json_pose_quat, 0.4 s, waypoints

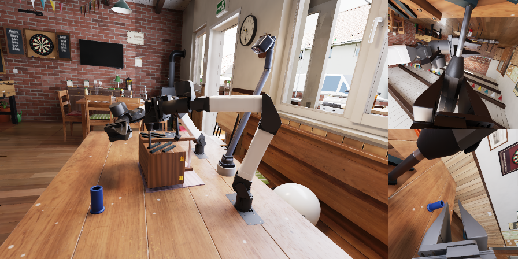R 512 78 233, 11 97 -20, 32 16 93, 22. L 423 66 299, 82 -52 -21, 53 85 -1, 34. Camera 474 923 483, -28 -93 -24, -96 27 7
{"right": {"position": [0.512, 0.078, 0.233], "rotation": [0.060, -0.163, -0.759, -0.628], "gripper": 0.022}, "left": {"position": [0.423, 0.066, 0.299], "rotation": [0.602, 0.212, 0.749, -0.180], "gripper": 0.034}}

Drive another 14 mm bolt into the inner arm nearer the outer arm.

{"right": {"position": [0.532, 0.030, 0.214], "rotation": [0.069, -0.255, -0.763, -0.590]}, "left": {"position": [0.423, 0.066, 0.297], "rotation": [0.600, 0.212, 0.750, -0.180], "gripper": 0.023}}
